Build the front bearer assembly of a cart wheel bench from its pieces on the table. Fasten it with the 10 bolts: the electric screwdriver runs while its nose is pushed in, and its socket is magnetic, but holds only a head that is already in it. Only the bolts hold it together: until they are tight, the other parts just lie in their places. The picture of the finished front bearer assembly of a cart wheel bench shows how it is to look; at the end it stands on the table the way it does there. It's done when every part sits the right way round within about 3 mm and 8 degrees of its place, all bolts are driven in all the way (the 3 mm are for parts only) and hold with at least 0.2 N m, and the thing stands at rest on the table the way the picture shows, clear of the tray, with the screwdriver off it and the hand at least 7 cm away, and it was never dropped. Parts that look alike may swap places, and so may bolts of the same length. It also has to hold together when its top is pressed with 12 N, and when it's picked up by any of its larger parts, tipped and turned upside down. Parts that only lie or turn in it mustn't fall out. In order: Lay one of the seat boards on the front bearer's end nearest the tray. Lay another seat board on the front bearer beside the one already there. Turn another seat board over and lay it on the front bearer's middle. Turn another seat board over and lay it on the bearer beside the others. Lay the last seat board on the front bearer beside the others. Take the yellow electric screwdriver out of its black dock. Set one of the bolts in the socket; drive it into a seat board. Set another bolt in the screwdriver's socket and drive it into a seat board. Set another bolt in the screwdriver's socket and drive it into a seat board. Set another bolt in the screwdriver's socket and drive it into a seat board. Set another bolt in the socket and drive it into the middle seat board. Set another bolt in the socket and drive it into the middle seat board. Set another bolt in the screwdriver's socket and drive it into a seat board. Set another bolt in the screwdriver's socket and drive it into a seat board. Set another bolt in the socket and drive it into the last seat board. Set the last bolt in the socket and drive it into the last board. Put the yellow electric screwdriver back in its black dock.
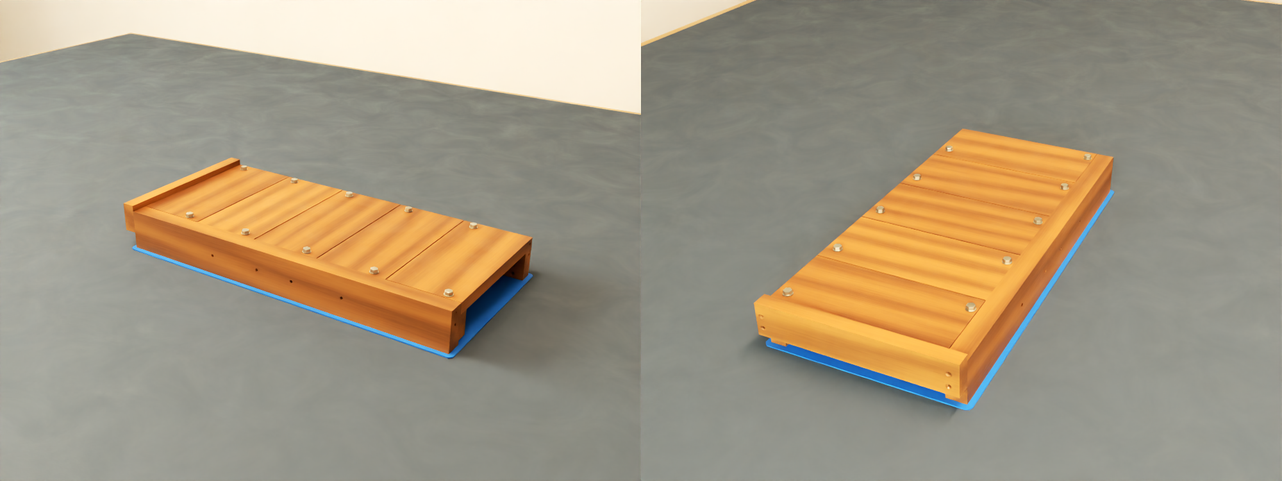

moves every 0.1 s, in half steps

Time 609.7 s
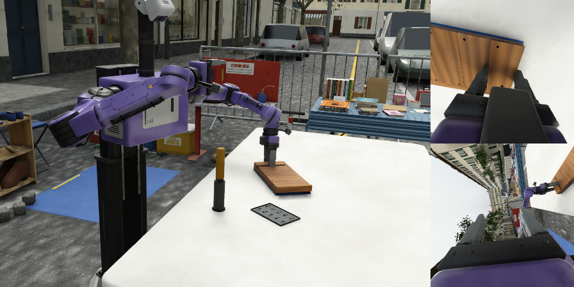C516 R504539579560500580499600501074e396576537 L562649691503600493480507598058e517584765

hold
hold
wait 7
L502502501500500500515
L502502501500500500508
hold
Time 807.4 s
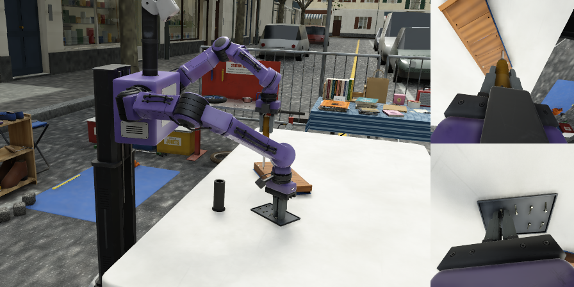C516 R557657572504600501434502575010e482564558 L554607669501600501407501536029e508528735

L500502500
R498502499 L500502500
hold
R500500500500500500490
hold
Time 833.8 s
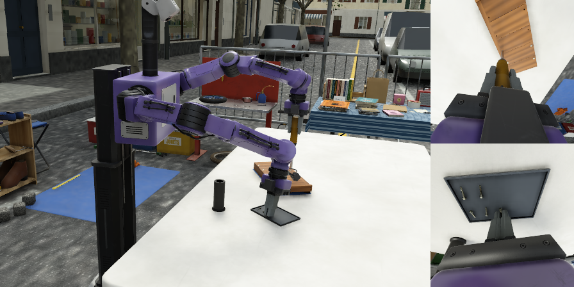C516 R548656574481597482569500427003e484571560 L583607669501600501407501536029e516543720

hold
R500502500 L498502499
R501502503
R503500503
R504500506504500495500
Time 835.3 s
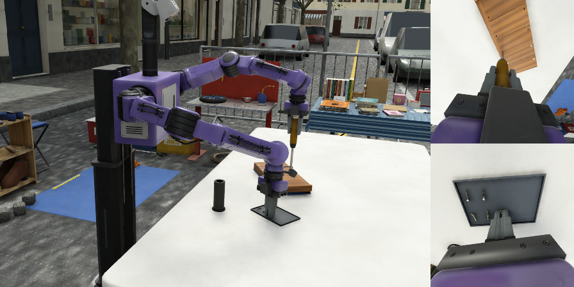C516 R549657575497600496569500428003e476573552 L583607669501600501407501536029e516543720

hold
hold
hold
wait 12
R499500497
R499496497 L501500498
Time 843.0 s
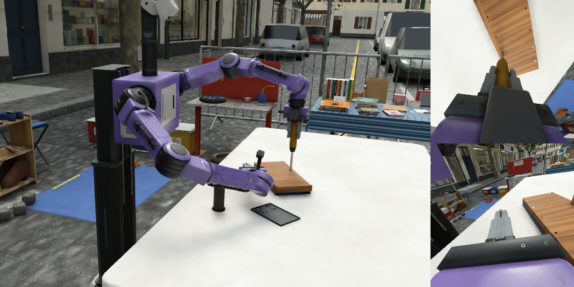C516 R532636640482508598598502518002e469603555 L583612669501600501407501536029e517545720

hold
hold
hold
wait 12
L502508501
L500506500
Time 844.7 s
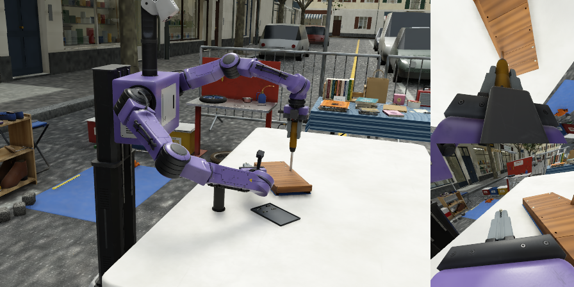C516 R532636640482508598598502518002e469603555 L583612669501600501407501536029e517545720

L500498500
L500490500
L500474500
L497458497e497490503
L484436491
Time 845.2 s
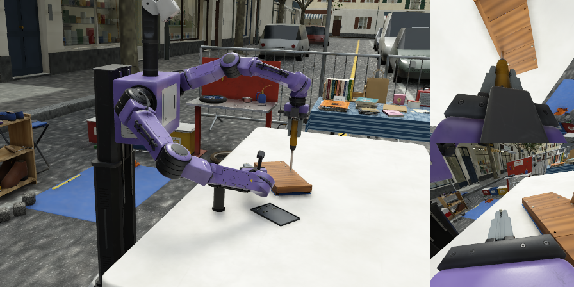C516 R532636640482507598598502518002e469603555 L583608669501600501407500536029e516544720

L468434483
L446440472
L425448459
L410454447
L402458440
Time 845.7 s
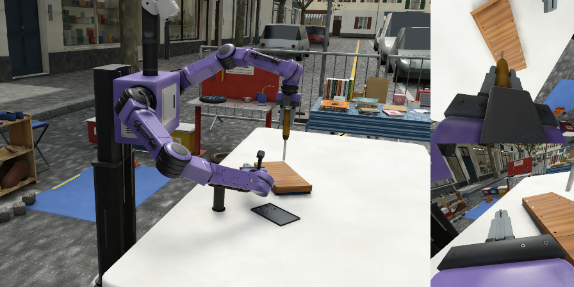C516 R532636640482507598598502518002e469603555 L572596662502600501407501536029e512534721

L397458437
L395460436
L396460438
L395460440e465462484
L400468444
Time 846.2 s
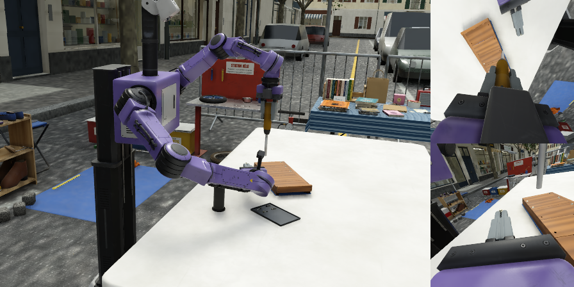C516 R532636640482507598598502518002e469603555 L550588649502600501407501536029e504523719

L410478447
L426496455
L443510462
L460516474
L474514483
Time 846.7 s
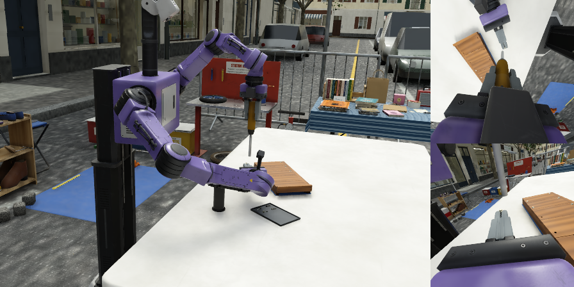C516 R532636640482508598598502518002e469603555 L535587640501600501407501536029e499520715

L486508491
hold
hold
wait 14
L497500501
L497504501
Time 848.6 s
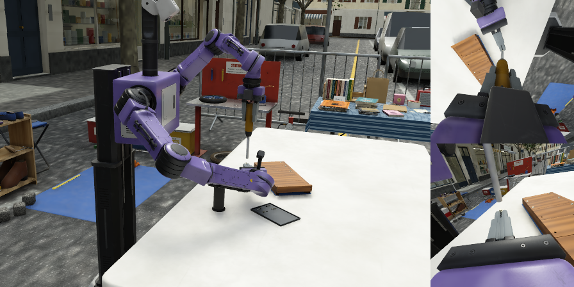C516 R532636640482508598598502518002e469603555 L533588639501600501407501536029e499520714

L497508501
L497514501
L496518501
L496518501
L497514501
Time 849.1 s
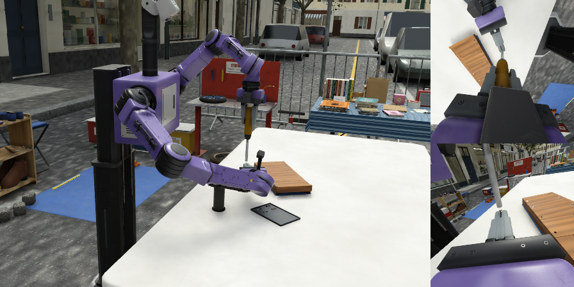C516 R532636640482508598598502518002e469603555 L532592639501600501407501536029e499520714

L499510502
L499510502
L499508502
L499510502
L500510500
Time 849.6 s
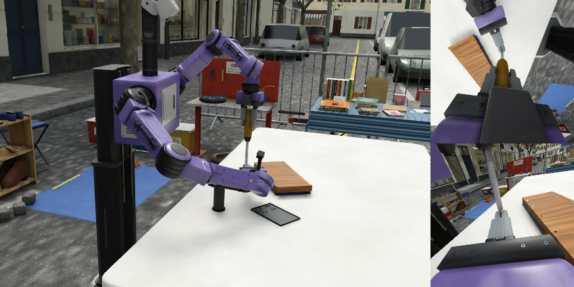C516 R532636640482508598598502518002e469603555 L532594639501600501407501536029e500520714

L500510500
R500494500 L500508500
hold
hold
L499502502
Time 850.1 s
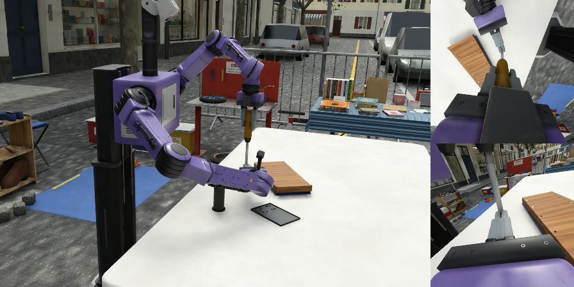C516 R532636639482508598598502517002e469603555 L532594639501600501407501536029e500521714

L499498502
L500496500
L500496500
hold
hold
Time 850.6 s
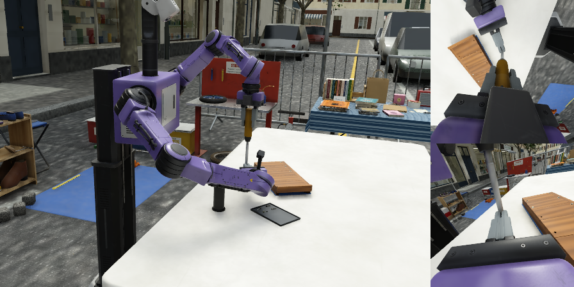C516 R532636640482508598598502518002e469603555 L533594639501600501407501536029e500520714

hold
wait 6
R498498499501500498515
R498498499501500498508 L500498500
hold
R500502500
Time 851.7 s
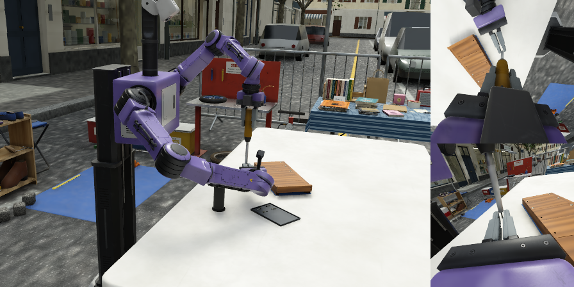C516 R532635639482508598598501518010e469603555 L532594639501600501407500536029e500521714

hold
L499498502
hold
hold
R501500498 L500496500
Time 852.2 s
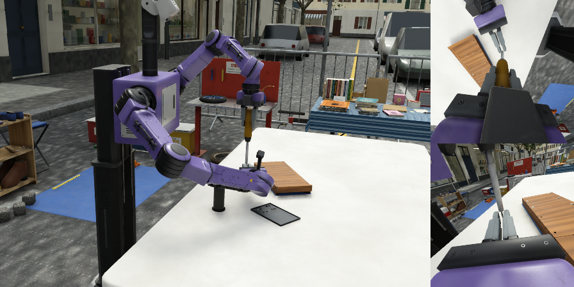C516 R532636639482508598598501518010e469603555 L533594639501600501407501536029e500520714

R502498488 L500492500
R504496474 L498484499
R507486452 L497476501
R510474436 L499470502
R511450428 L500472500
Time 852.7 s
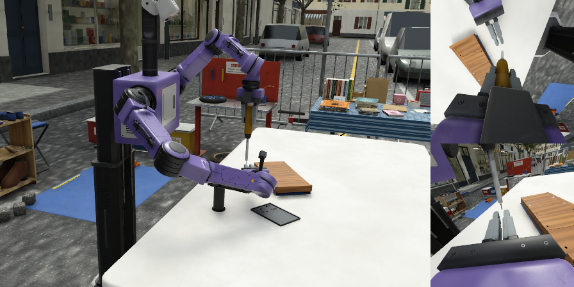C516 R534633631483508598598501517010e468602553 L533590639501600501407501536029e499520715

R510426432 L500476500
R507410447 L500484500
R505406466
R501420484
R499438496
